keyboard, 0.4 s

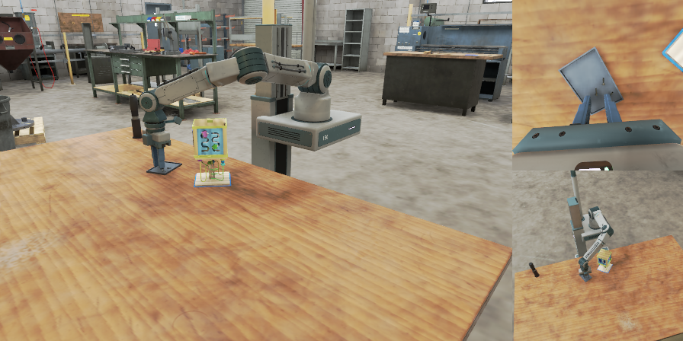R -347 443 1259, 0 100 0, 70 0 -71, 24. Base. Camera 1231, 0 35 94, 100 0 0

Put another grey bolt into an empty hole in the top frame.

> f10 x8
